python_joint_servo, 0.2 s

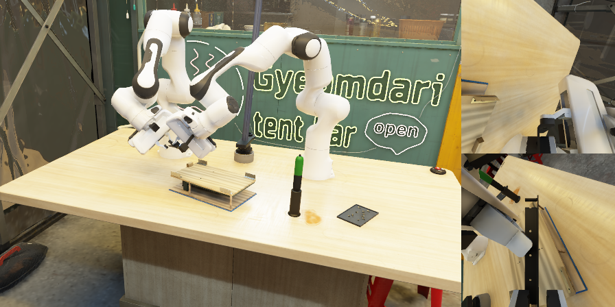R joints -12 -3 19 147 71 57 -84, 477 -191 212, 1 79 -62, 62 -49 -61, 16. L joints 30 21 16 116 81 29 -11, 502 -138 225, 0 -77 -63, 25 -61 75, 0. Camera 1814 463 717, -90 -27 -34, -29 96 3
right.servo_j([-0.207, -0.049, 0.336, 2.565, 1.239, 0.987, -1.470])
right.gripper.move(0.016)
left.servo_j([0.531, 0.359, 0.280, 2.024, 1.405, 0.507, -0.188])
left.gripper.move(0.000)

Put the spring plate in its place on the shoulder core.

right.servo_j([-0.224, -0.074, 0.316, 2.566, 1.207, 1.019, -1.457])
